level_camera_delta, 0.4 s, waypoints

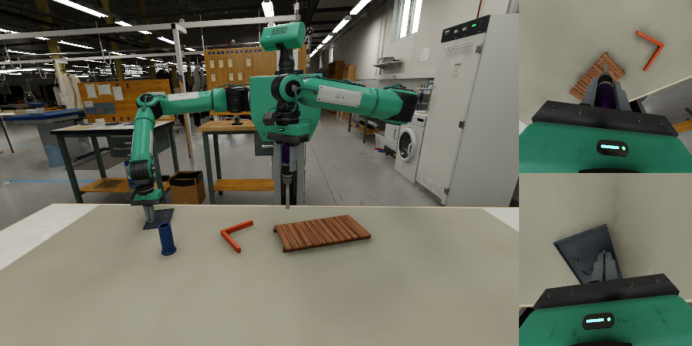R -457 499 899, 0 100 0, -100 0 -3, 2. L 71 223 682, 0 100 0, -71 0 70, 29. Base. Camera 515, -1 33 94, 100 4 0

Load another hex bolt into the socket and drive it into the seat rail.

R514456493500495496501 L505493484500491500471 B500500500
